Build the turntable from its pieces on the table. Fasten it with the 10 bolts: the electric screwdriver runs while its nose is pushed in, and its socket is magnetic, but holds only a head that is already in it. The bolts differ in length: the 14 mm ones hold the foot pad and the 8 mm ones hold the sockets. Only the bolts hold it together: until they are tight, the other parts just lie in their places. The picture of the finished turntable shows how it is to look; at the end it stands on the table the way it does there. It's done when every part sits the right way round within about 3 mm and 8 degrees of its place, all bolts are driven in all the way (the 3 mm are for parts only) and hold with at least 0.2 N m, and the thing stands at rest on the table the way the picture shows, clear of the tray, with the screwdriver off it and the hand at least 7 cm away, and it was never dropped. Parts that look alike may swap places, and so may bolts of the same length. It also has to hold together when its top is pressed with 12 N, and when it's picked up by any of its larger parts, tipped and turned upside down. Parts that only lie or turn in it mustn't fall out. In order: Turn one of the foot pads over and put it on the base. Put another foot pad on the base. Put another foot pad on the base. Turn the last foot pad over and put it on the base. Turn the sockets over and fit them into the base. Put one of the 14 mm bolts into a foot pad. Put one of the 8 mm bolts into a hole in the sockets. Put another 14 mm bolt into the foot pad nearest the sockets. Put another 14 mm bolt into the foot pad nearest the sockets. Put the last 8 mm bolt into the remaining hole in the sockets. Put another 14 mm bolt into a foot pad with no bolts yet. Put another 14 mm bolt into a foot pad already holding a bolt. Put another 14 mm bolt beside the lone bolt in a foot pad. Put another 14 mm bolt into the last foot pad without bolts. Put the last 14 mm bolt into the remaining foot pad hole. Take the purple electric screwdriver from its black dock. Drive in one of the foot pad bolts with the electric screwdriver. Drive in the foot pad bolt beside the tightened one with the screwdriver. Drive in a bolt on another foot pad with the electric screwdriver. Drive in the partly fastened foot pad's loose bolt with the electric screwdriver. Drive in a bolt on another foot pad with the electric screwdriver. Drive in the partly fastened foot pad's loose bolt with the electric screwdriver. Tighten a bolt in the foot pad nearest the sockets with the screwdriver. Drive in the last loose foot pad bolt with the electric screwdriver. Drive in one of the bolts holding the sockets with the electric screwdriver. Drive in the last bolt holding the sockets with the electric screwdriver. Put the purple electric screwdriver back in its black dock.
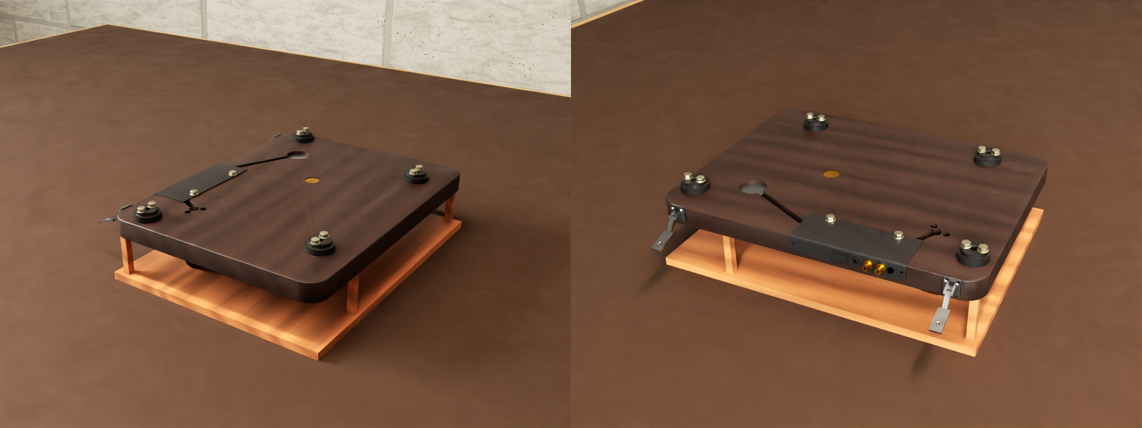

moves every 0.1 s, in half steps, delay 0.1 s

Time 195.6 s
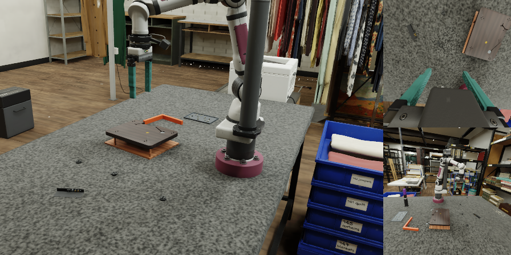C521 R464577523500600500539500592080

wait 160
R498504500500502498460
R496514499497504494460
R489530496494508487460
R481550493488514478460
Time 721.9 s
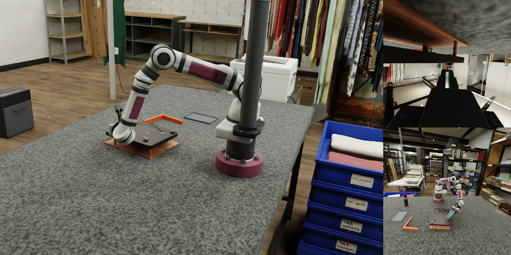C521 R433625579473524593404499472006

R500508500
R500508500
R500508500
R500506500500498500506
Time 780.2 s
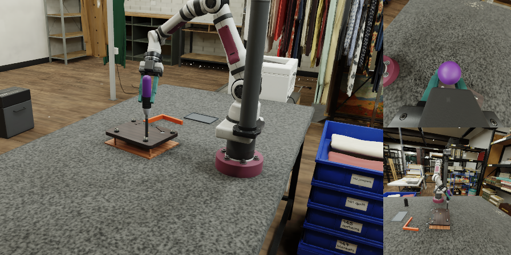C521 R464593555491582443401500514033

R500504500
R500504500
R500504500
R500506500
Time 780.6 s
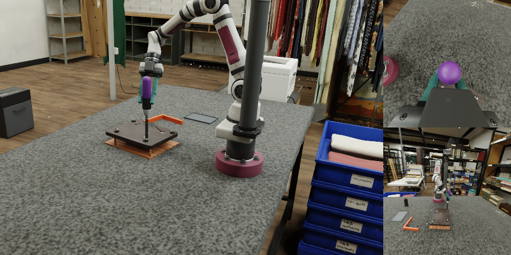C521 R464594555491582443401500514033

hold
hold
R500506500
R500506500
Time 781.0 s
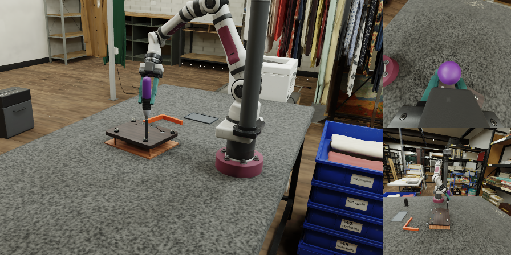C521 R464594555491582443401500514033

R500508500
R500510500
hold
hold
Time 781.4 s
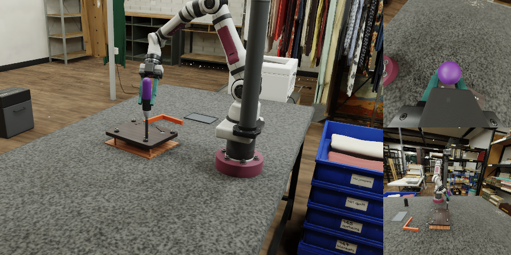C521 R464595555491582443401500514033

hold
hold
R500506498
hold
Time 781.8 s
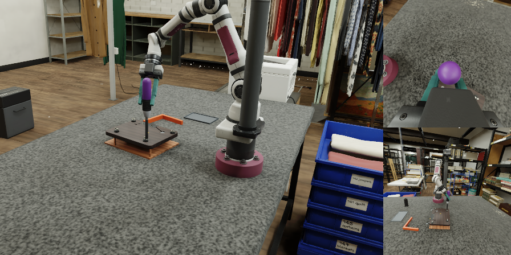C521 R464595555491582443401500514033

R500506500
R500506500
hold
hold
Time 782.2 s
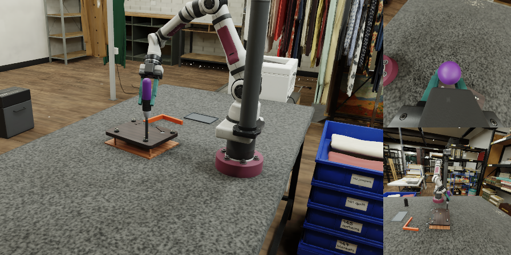C521 R464595555491582443401500514033

R500506500
hold
hold
R500506498
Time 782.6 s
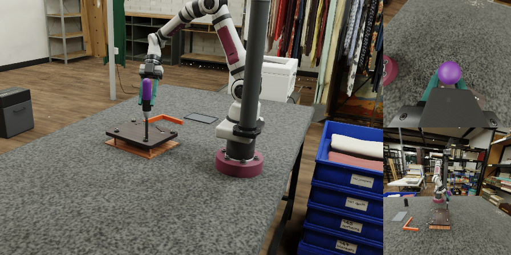C521 R464596555491581443401500514033

hold
R500506500
R500506500
hold
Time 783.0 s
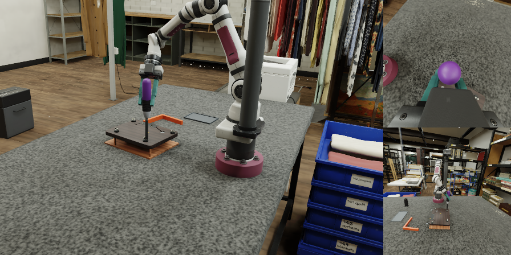C521 R464596555491582443401500514033

hold
R500506500
hold
hold
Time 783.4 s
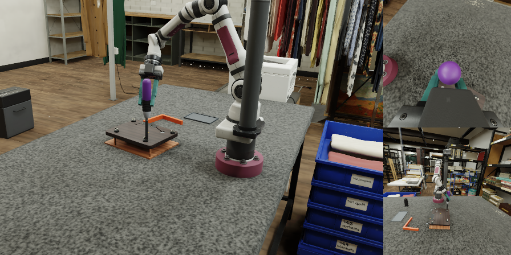C521 R464596555491582443401500514033

R500506498
hold
R500506500
R500506500
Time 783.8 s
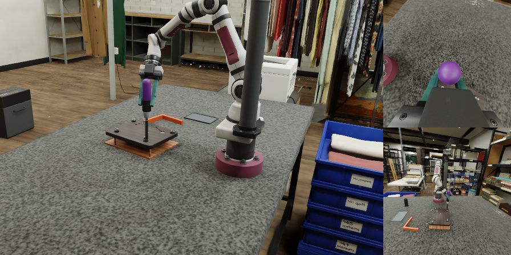C521 R464596555492582443401500514033

hold
hold
R500506500
hold
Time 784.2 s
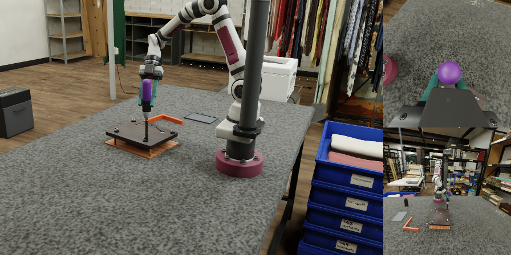C521 R464596555492582443401500514033

hold
R500506498
hold
R500506500
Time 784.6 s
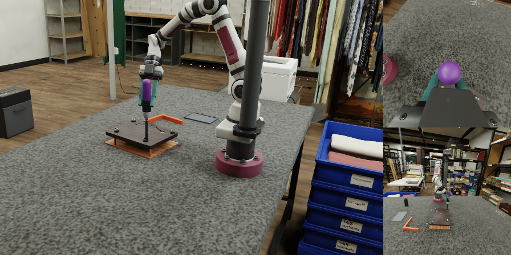C521 R464596555492582443401500514033

hold
R500506500
hold
hold
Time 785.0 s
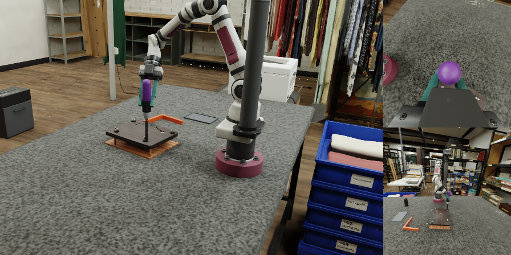C521 R464597555492582443401500514033

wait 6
R500504500500498500500
R500500500500496500500
R502496500502496500500
R502494498502496500500
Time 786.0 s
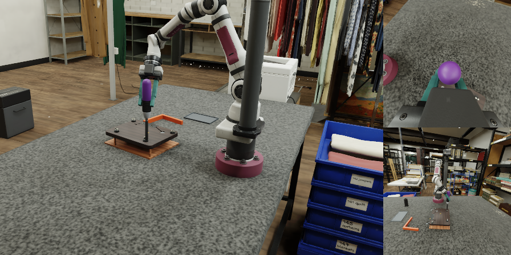C521 R464596555493581442401500513033

R502490500500496500500
R500484500500498500500
R500484500
R500488500
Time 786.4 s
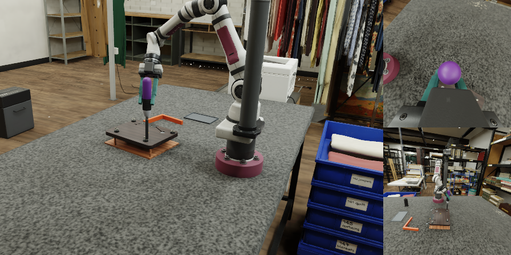C521 R464594555493582443401500511033

hold
hold
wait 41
R498498502
R495498505
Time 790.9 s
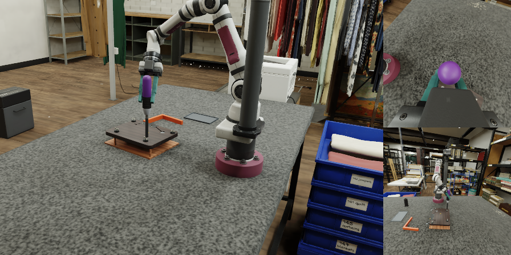C521 R464593555493582443401500511033

R491500506
R491500506
R491500506
R495498505
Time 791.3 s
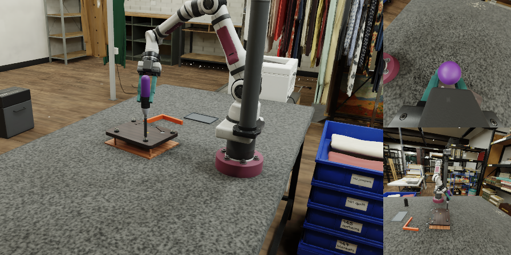C521 R463593556494582443401500511033

hold
R500500500
R500504500
R500504500
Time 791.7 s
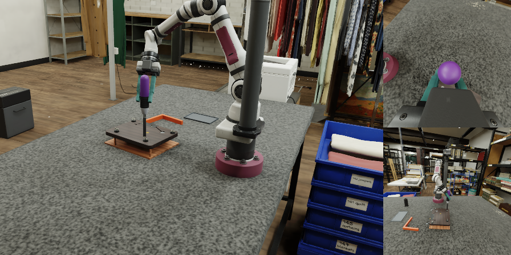C521 R462593557493582443401500511033

R500504502
R500506500
R500506500
hold
